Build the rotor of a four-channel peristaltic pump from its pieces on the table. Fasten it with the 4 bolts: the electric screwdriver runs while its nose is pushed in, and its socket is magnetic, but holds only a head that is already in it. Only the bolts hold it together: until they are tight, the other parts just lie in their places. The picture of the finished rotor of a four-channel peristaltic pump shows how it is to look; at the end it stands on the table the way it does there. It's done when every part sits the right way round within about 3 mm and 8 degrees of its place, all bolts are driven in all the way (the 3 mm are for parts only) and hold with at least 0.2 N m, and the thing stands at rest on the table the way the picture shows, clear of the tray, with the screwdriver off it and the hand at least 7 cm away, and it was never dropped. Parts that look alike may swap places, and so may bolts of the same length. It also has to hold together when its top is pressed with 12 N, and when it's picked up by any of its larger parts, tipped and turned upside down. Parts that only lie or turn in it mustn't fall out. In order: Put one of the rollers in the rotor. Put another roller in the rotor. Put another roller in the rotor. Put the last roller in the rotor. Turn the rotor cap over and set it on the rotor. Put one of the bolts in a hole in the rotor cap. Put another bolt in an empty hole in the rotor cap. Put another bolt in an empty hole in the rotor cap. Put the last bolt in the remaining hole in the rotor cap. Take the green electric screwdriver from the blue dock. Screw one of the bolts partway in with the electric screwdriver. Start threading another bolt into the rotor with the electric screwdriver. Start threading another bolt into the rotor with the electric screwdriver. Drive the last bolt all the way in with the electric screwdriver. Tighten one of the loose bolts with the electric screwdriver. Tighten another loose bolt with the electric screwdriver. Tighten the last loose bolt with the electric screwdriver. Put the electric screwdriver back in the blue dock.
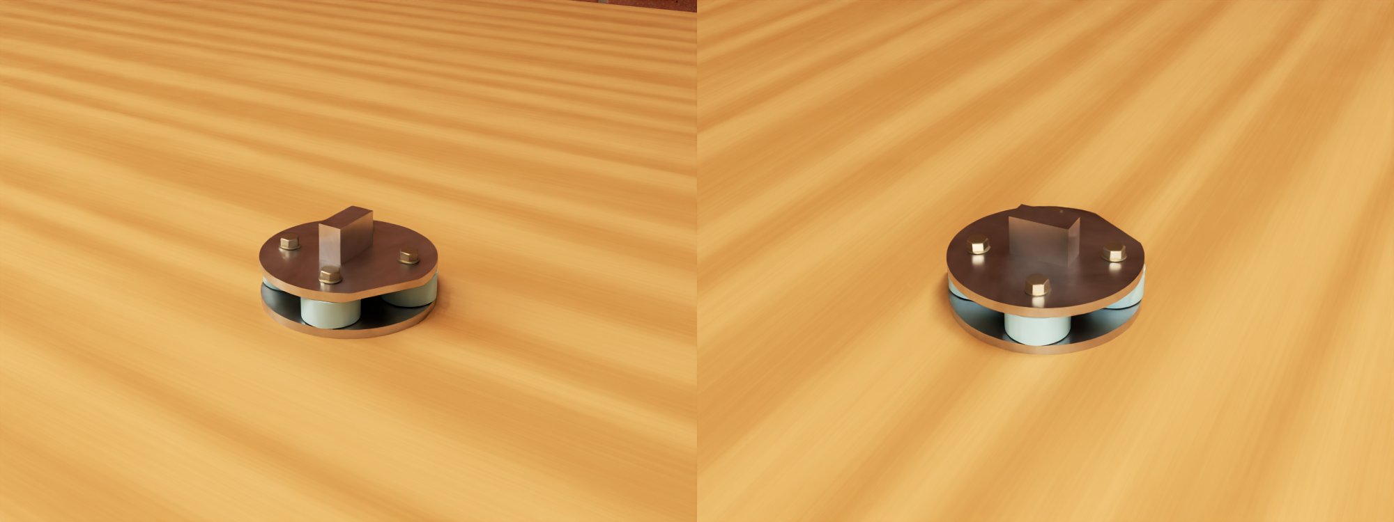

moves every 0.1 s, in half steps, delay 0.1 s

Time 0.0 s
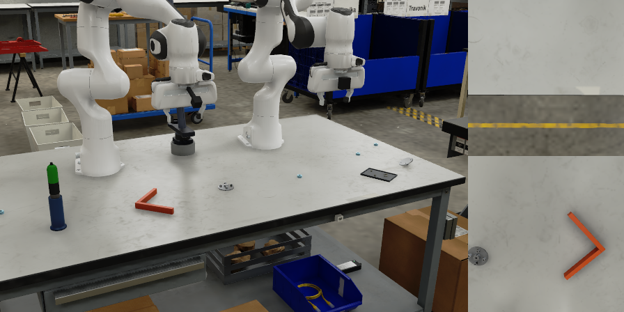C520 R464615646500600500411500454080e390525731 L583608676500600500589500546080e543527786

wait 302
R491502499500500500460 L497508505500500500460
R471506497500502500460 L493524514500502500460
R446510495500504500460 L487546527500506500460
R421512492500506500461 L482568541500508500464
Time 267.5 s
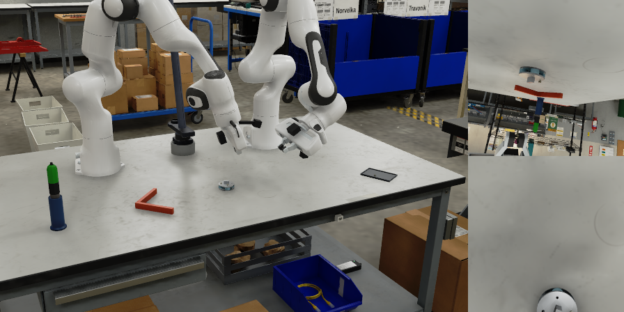C520 R505658693528596509524502403006e411533712 L546659704425553461555518418011e550531777

R488516499500536507500e511502519 L591514508527488477500
R490516500498536506500 L591516511527488477500
R491514499497536505500 L591516511526486479500
R491514499497536505500 L590518513526484479500
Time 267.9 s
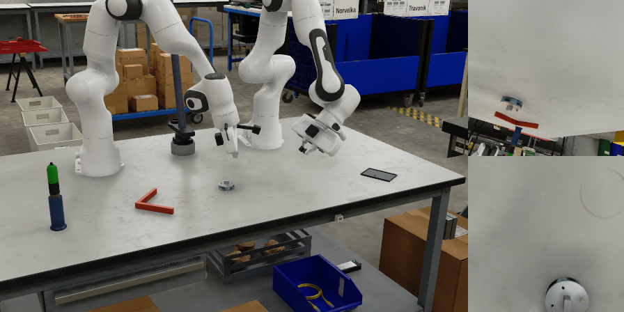C520 R503661693525597501497502400006e414534716 L565662707437570468565525428011e552531778

R491516499498536503500 L590518513525484478500
R490516500498536503500 L589518512525484478500
R490516500498536503500 L587516511523484477500
R490514500498536503500 L587516511523482477500
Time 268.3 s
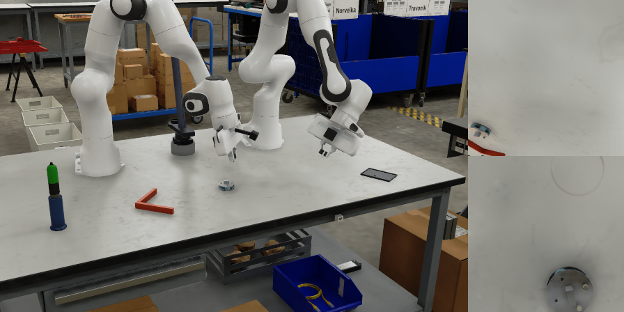C520 R501664693521598494469500405006e416535720 L584665710451584475576527441011e555532777

R489516498497536501500 L590516510521482476500
R491516499496536499500 L590518513521482476500
R491516499496536499500 L588518513520482475500
R491514499496536499500 L589518512520480475500
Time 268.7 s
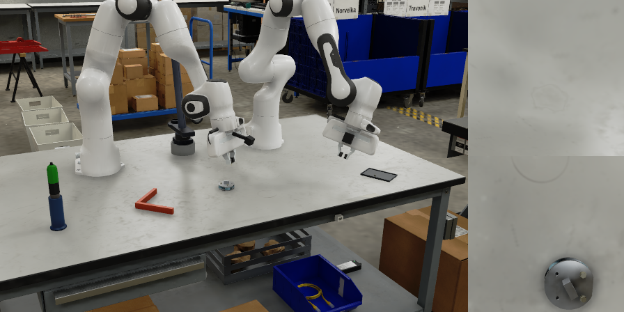C520 R499667692518597486444498417006e419536725 L603668713468594484587522456011e558534773

R491516499496536499500 L590518510518480473500
R492516502494536498500 L590518510518480473500
R492516502494536498500 L587520511516480472500
R493516500493536496500 L577524511512484475500
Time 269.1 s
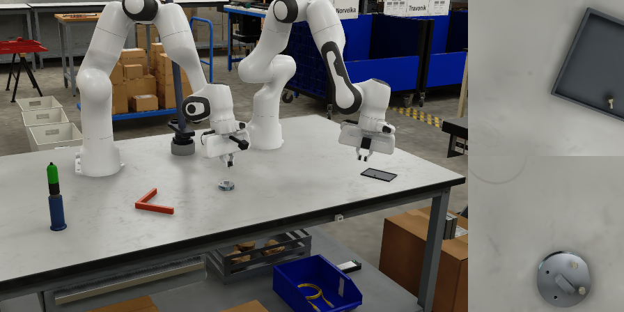C520 R497671692514597479424497436006e422539733 L622672716487599494596511472011e561539768

R491516499493536496500 L561530510509486480500
R490516500493536496500 L540532505506490487500
R491516499493536493500 L518528502504496493500e504524473
R493520500494530494500 L507518500
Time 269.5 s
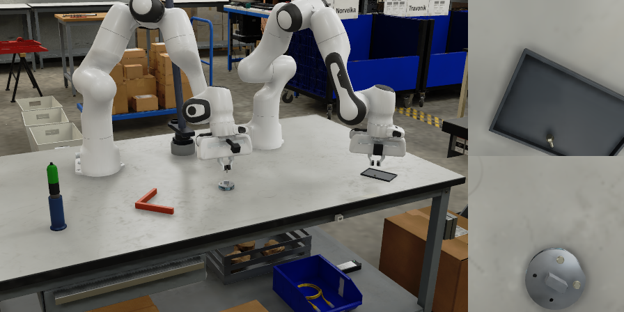C520 R495674692511595471409498459006e425542742 L633678718499600500598501481011e564545761

R493524500495524497500
R494524498497516498500 L500502500
R496524499
R497518501498502499500
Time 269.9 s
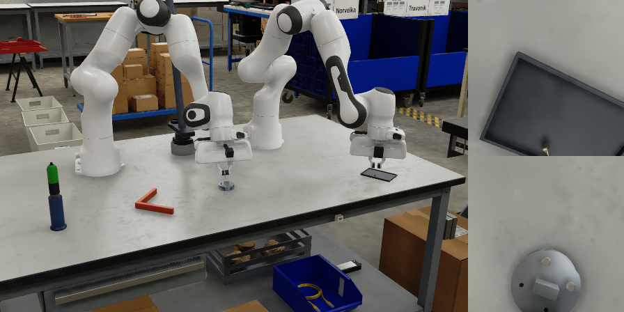C520 R494679692508594467403500475006e428547748 L634680718500600500598500481011e564546759

hold
hold
hold
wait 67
R502502501502500501500 L500506500
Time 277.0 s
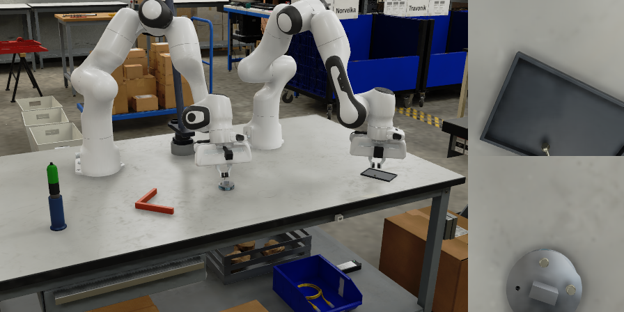C520 R494681692509594466403500475006e430549749 L634680718500600500598500481011e564546759

R503506499502500504500 L500516500500502500500
R501506498502502504500 L499524502500504500500
R499506502 L499524502498506499500
R499506502 L499522502
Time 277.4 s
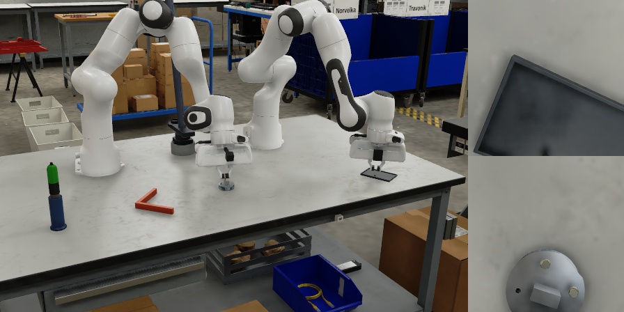C520 R494682692506594467403498476006e430549748 L634683718500600500598500479011e565548758

L500518500500502500500
R501502498 L502514501
R500502500 L500512500
L500508500
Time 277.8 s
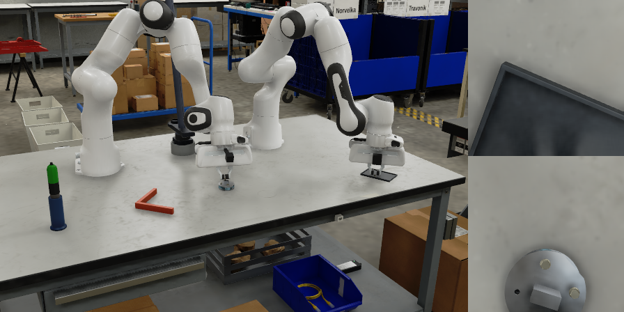C520 R494682692506594467403498476006e431550748 L634687718500600500598500478011e567550756

R500502500
R500504500 L500500500500500500489
L500500500
R500504500
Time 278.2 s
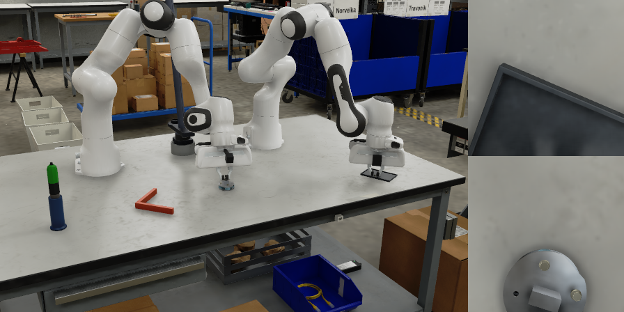C520 R494683692506594467403498476006e431550748 L634688718500600500598500478011e567551756

R500504500
hold
hold
hold
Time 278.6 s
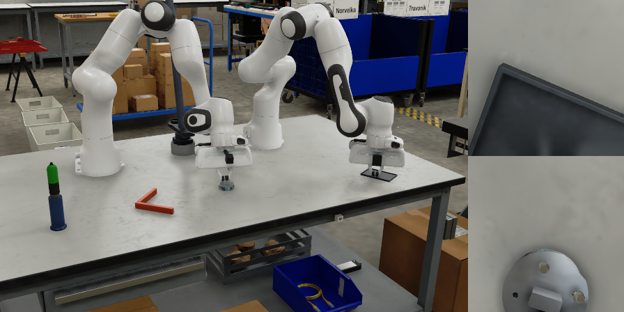C520 R494684692506594467403498476006e432551748 L634688718500600500598500478006e567551756

hold
hold
hold
hold
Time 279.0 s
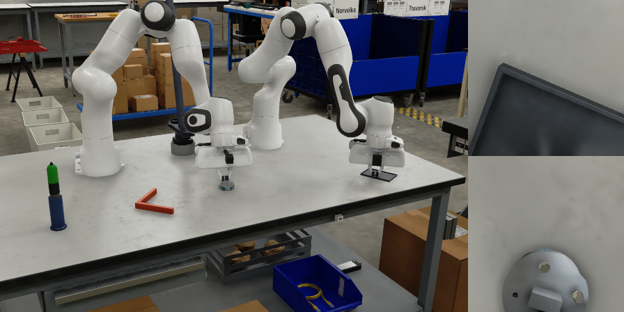C520 R494684692506594467403498476006e432551748 L634688718500600500598500478006e567551756

hold
hold
hold
hold
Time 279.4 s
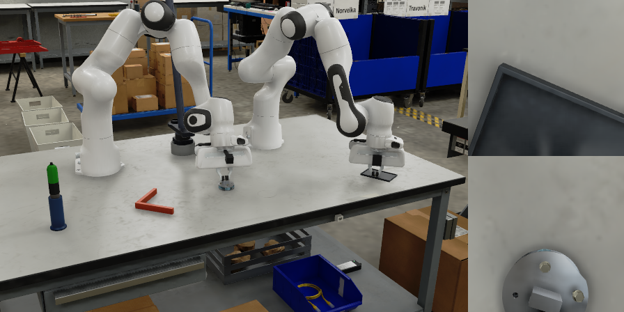C520 R494684692506594467403498476006e432551748 L634688718500600500598500478006e567551756

hold
hold
hold
hold
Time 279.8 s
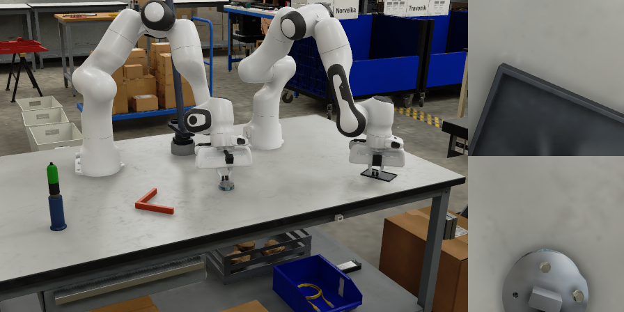C520 R494684692506594467403498476006e432551748 L634688718500600500598500478006e567551756

hold
hold
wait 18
L502494501
L504482505
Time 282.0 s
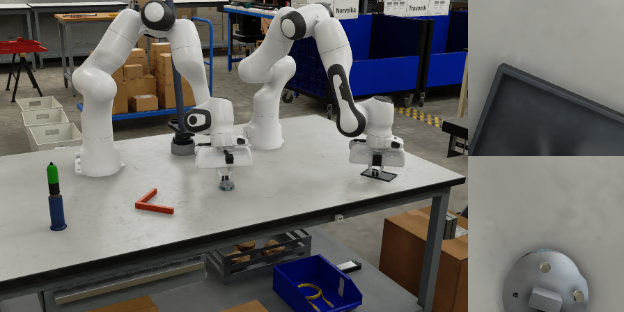C520 R494684692506594467403498476006e432551748 L634687718500600500598500478006e567551756

L508478510
L512488518
L512502522
L510510517
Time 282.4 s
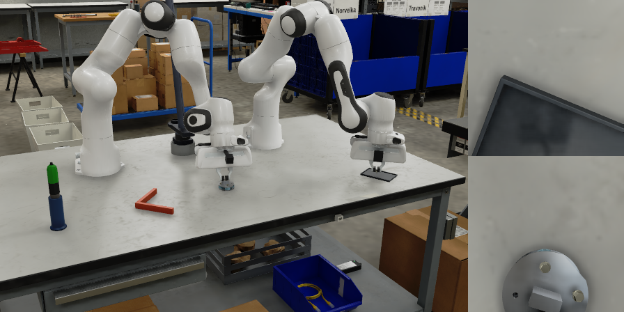C520 R494684692506594467403498476006e432551748 L636684721500600500598500478006e567549758

L504516508
L502516504
L500508500
L500502500
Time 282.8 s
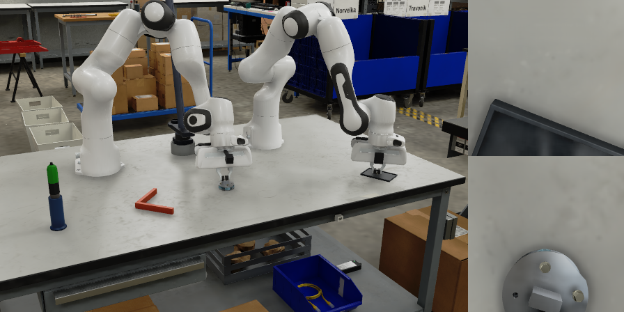C520 R494684692506594467403498476006e432551748 L636687723500600500598500478006e569550758

L500500500500500500515
L502500501500500500505
hold
L500500500
hold
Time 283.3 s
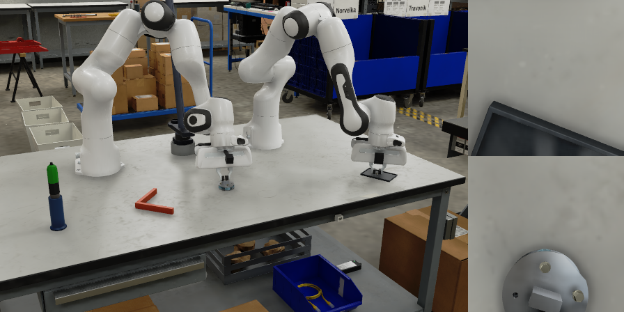C520 R494684692506594467403498476006e432551748 L637687723500600500598500478011e569551757

hold
L500492500
L499478497500498500500
L498472492497492501500
L496476481494482501500
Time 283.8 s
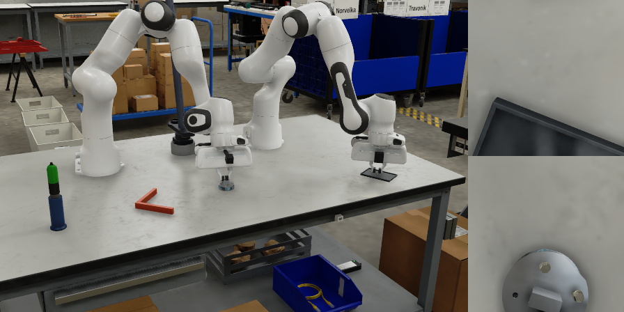C520 R494684692506594467403498476006e432551748 L637685723500600500598500479011e568549758

L496484478494478501503
L497490479494480501500
L499494487494486501500
L500498493497494501494
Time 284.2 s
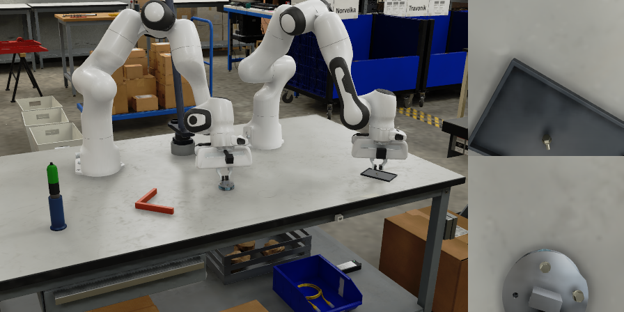C520 R494684692506594467403498476006e432551748 L636681719500600496600500493014e567548759

hold
L500500500
hold
hold
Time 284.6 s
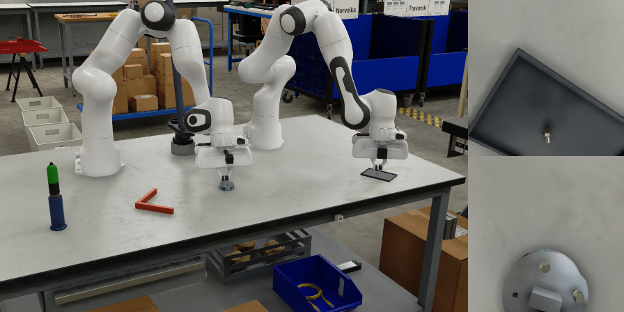C520 R494684692506594467403498476006e432551748 L636681718500600495600500495006e567547759

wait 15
L501510498500496500500
L501522498500490500500
L500526500500488500500e502518479
L502522501
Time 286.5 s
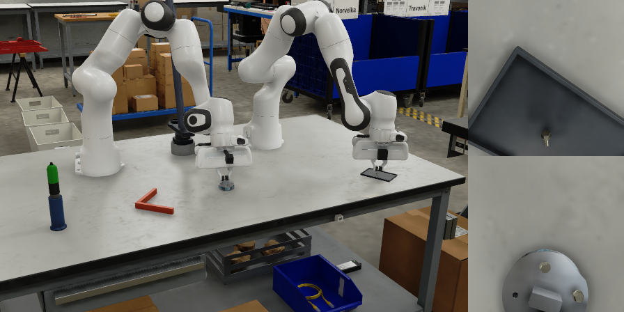C520 R494684692506594467403498476006e432551748 L636683717500600495600500499006e567549758

L500516500
L500514500
L499508497
L502504501
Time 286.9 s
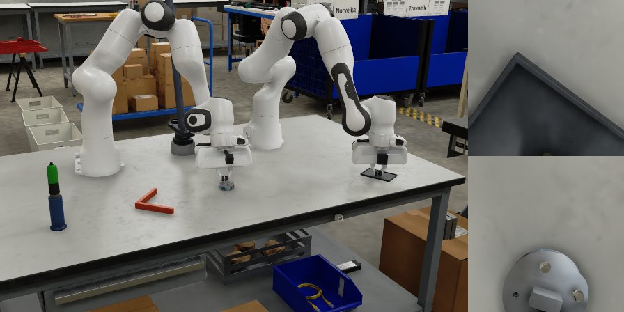C520 R494684692506594467403498476006e432551748 L636687717500600495600500502006e568552756

hold
L502500501500498500494
L500500500
hold
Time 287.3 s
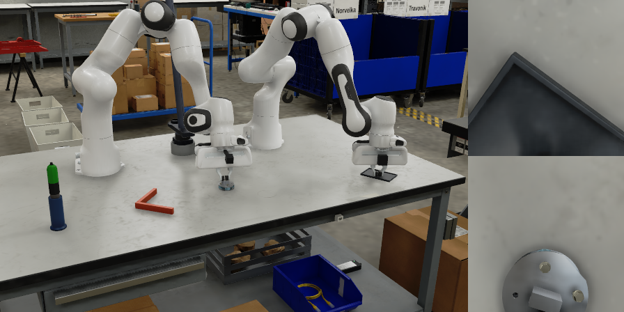C520 R494684692506594467403498476006e432551748 L636688717500600495600500502006e568552755

hold
hold
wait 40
R500500500500500500514
R500500500500500500505 L497484501
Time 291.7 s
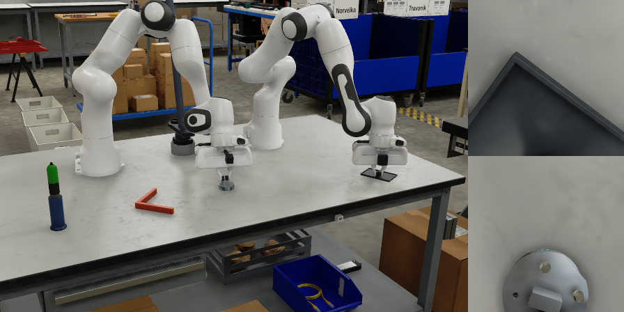C520 R494684692506594467403498476006e432551748 L636688717500600495600500502002e568552755

L494462501
L476450493498494503500
L449452490498486511500
R500486500 L436462488497480515500
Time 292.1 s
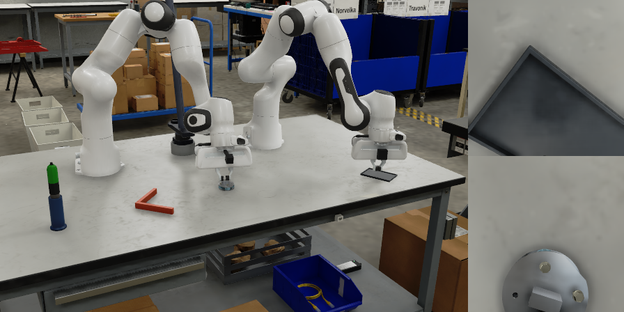C520 R494684692506594467403498476011e432551748 L634681717499600494600501504002e565547758

R500466500500498500500 L433470488495474518500
R501456498502492501500 L432480490495472521500
R502460497503484502505 L433482491497472522500
R504466498505476503500 L437486493497472522500
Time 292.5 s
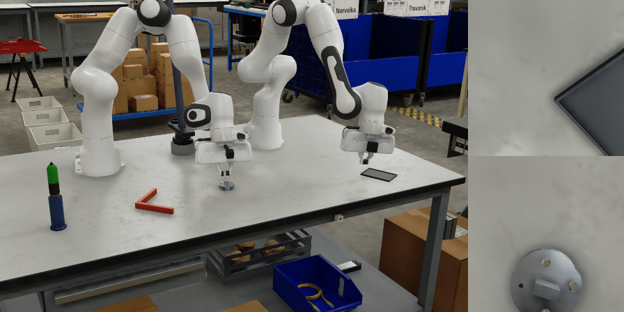C520 R494678692507594468404498473011e428547748 L620674714489599489597513522002e559540764

R506472502506470506500 L440486493497472522500
R506476502507466507497 L440488493499472523500
R506478502508464506500 L441488491500472524500
R506476499508464503500 L441490494500472524500
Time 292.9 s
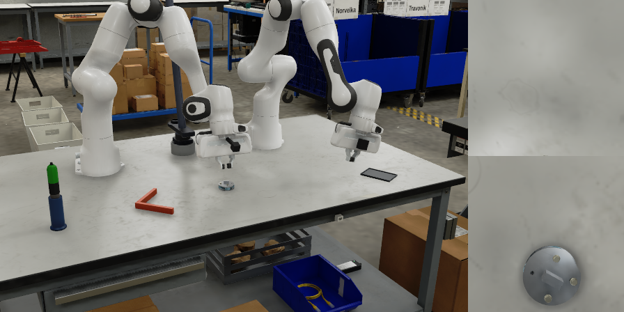C520 R495672692510596473412496453016e423541741 L607671713476596483586529542002e556536769

R506478499506464502500 L441490491500474524500
R507478497506464502500 L441488491503474524500
R506478499506464502500 L441488491503474524500
R507476500504464501500 L442488492503474524500
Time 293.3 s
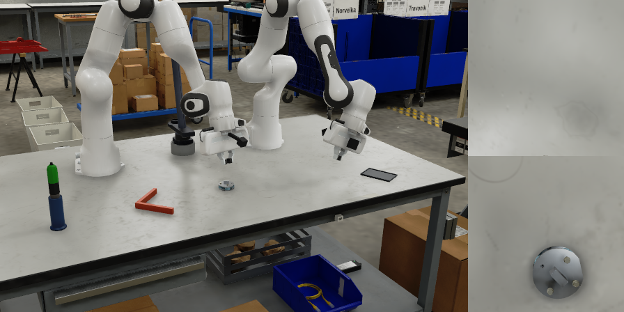C520 R496667692514597481428496430013e419536732 L594669711464591478569542558002e554534772

R507478500504464501500 L442490492505476525500
R507478497504464501500 L443488491506476526500
R507478497504464501500 L440488493506476526500
R506478499504464498500 L440488493506478526500
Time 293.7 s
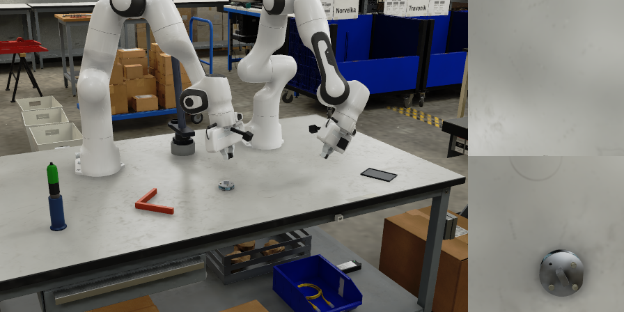C520 R498662692517598488451498413013e414533725 L581667709453584473548551572002e552532774

R506476499502464497500 L442488490508478527500
R506476499502464497500 L443490491510478528500
R507478500502464497500 L442492490508480527500
R507480500502464497500 L442490490510480528500
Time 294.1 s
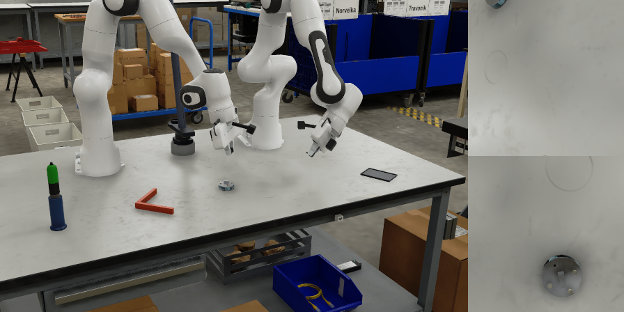C520 R499657692521598496477501403013e410531721 L569664707442575468524553581002e550531776

R507478500503464495500 L442488490510480528500
R508478498502464494500 L442488490511482527500
R508480498502464494500 L442490490513482528500
R510478500500464493500 L442488492514482529500
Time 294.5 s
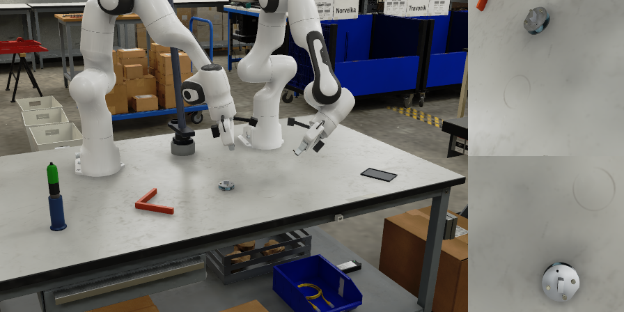C520 R500653692525597504504503400013e407530719 L556662704433565464500549587002e549531776

R510478500500464493500 L441486494513484531500
R507480500500466493500 L442486492511484529500
R510480500498466492500 L442490492514486529500
R514482500498472492500 L441492491514486529500
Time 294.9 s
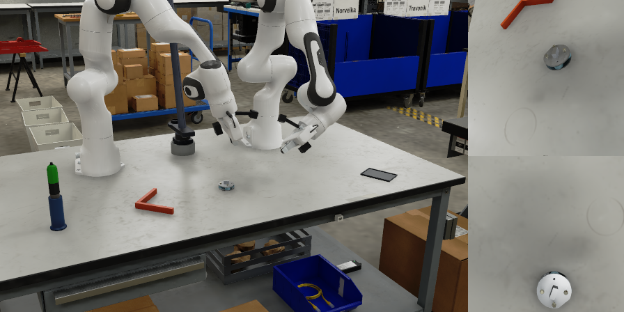C520 R502648692528595511531502405013e404529718 L543660702425553460479538590002e548531775

R518488502499480494500 L440490489516488530500
R515504503501490498500 L439490487516488530500
R509516504501498498500 L437490489516490530500
R503516502 L435492490516490530500
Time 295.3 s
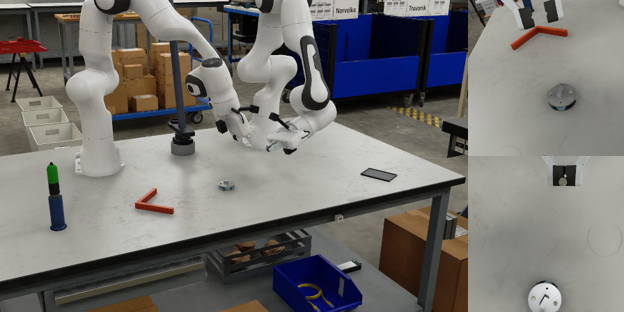C520 R506646692530594515546500411013e405530718 L530657700419540458463521591002e546532773

L434492487515492527500
R501500498500500500500 L436496483512494522500
L445502482507496514500e481510478
L455504484503498507500
